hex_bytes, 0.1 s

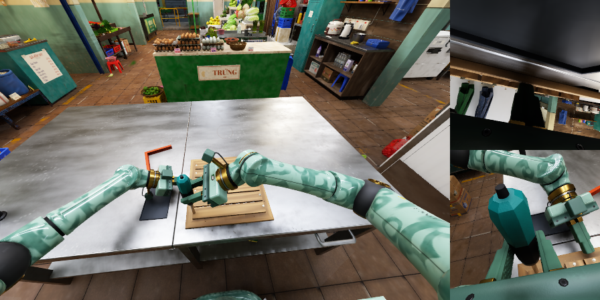R -111 400 219, -86 50 -6, -7 0 100, 32. L -150 531 344, 84 50 23, -27 0 96, 0. Base. Head -6 45. Camera 561, 0 71 71, 100 0 0

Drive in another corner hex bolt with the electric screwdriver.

7FA801803800800800CD1800800800800800800FFF800800800800800
